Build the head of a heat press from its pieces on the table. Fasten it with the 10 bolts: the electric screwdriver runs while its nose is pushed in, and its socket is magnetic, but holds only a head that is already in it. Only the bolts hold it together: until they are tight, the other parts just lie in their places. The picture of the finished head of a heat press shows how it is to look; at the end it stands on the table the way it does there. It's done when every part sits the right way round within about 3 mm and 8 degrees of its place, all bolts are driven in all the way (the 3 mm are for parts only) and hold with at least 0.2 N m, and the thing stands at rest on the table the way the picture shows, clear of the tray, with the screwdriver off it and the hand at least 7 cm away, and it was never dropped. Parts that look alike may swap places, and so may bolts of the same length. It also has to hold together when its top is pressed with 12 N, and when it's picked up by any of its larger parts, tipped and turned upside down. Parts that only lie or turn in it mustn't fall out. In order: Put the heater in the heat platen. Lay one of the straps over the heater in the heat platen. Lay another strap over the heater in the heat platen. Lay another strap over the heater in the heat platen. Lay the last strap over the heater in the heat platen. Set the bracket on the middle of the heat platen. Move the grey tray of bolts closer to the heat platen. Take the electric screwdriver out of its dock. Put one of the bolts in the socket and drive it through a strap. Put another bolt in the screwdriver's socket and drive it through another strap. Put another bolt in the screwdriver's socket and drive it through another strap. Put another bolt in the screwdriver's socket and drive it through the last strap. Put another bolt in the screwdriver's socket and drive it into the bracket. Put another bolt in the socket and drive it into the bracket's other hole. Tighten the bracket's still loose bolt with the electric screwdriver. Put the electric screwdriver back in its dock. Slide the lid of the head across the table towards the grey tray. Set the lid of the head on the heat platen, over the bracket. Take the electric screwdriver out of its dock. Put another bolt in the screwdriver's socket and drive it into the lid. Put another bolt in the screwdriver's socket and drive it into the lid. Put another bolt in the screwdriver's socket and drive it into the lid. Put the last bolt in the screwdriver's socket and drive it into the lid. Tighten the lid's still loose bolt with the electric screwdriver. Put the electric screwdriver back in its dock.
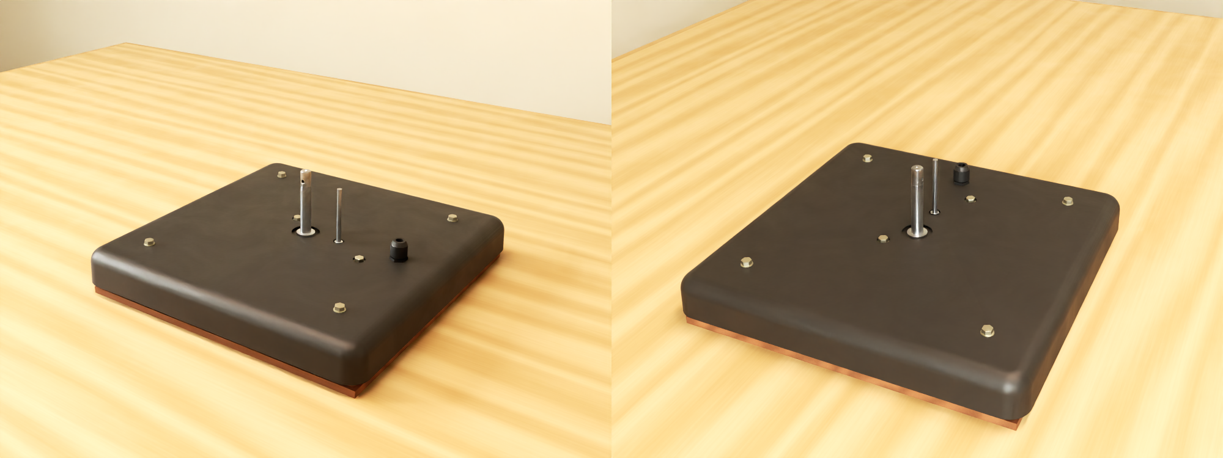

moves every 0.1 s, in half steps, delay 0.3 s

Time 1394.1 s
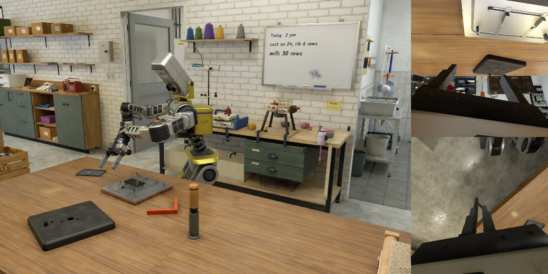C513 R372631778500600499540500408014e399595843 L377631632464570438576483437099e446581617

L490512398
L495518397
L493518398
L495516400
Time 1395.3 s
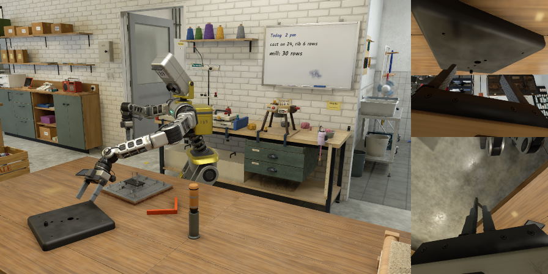C513 R372631778500600499540500408014e399595843 L373642563464570438575482436099e461582612

L495508448
L495506473
hold
hold
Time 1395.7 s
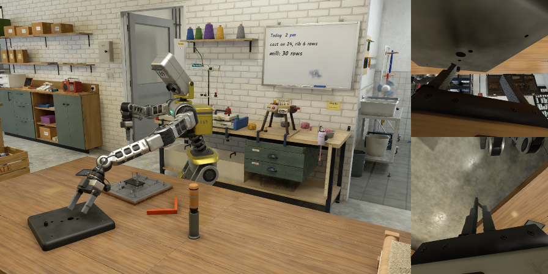C513 R372631778500600500540500408014e399595843 L372644545463570438575483436099e452586615

hold
L500500500
hold
hold
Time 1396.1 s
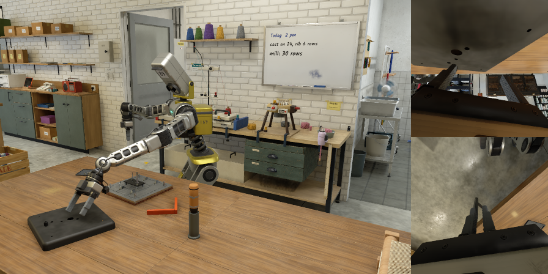C513 R372631778500600499540500408014e399595843 L372645543463570438575483436099e449587617

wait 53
L500508500
L501520499
L500528500e487508507
L500528500
L501522499
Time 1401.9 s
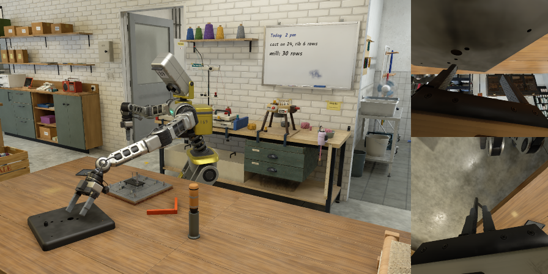C513 R372631778500600499540500408014e399595843 L372645543463570438575483436099e448588617

L501520499
L500516500
L500514500
L497510511500502500500
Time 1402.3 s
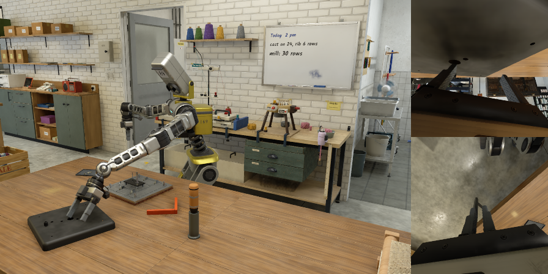C513 R372631778500600499540500408014e399595843 L372651542463570438575483436099e446590619

L495508528500504500500
L486506545500508500500
L482506564501512499500
L475506574503514497500
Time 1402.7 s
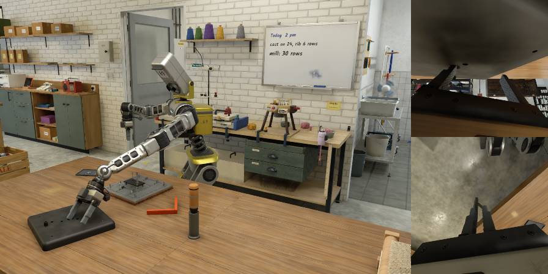C513 R372631778500600499540500408014e399595843 L372654543463569438575483436099e446591619

L473506574503514497500
L468506575504516499500
L466506575504518499500e503490497
L463506575504518499500
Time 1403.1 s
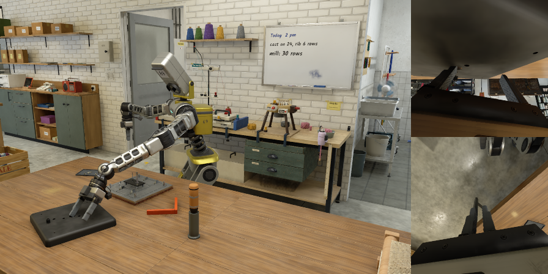C513 R372631778500600500540500408014e399595843 L371653551461568438573482434097e451589616

L458506574503516500500
L456508571503516500500
L453510571504518499500
L447510571504518499500
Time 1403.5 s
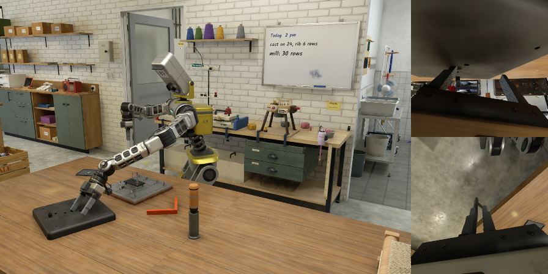C513 R372631778500600500540500408014e399595843 L366653563457569441568482429097e453587616

L446508567504518499500
L440508567503518500500
L440510562503516500500e459502519
L437510559503516500500
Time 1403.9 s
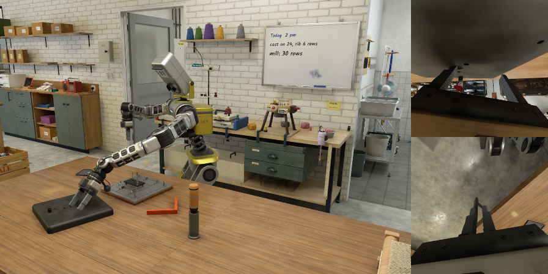C513 R373631778500600499540500408014e399595843 L359653573453569444563482424096e450588617

L437510553503514500500
L434510550503512500500
L441508538500512500500
L441508535500512500500
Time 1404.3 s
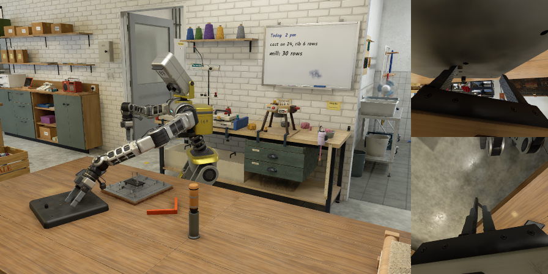C513 R373631778500600499540500408014e399595843 L349653582448569450555482419098e443588620

L441508535500510500500
L441508535500510500500
L440508533499508499500
L441508535499508499500
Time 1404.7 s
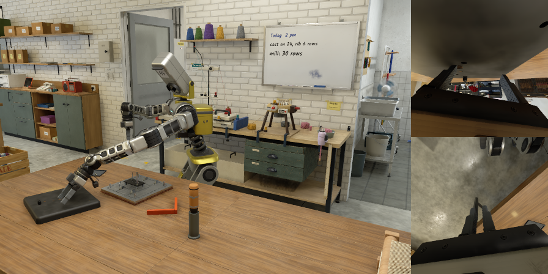C513 R372631778500600499540500408014e399595843 L337653590444569455549483414098e434590626

L440508539500510500500
L448508544500510500500
L457510553500510500500
L470508560499510499500
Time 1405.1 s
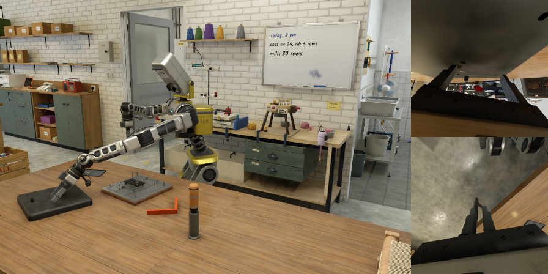C513 R372631778500600500540500408014e399595843 L325653595442569458544483412098e423593637

L482508567499510499500
L497508569499510499500e522480457
L509508571501512499500
L515508565501510499500
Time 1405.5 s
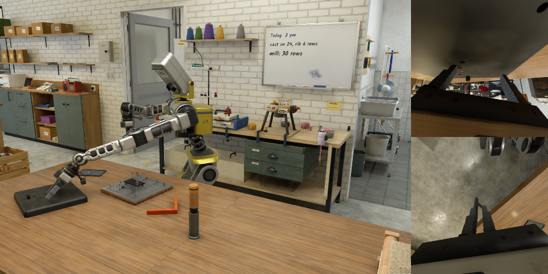C513 R372631778500600500540500408014e399595843 L317653604439569462538483409098e415595648

L516508555500508497500
L513508538500508497500
L507508521
L503500511
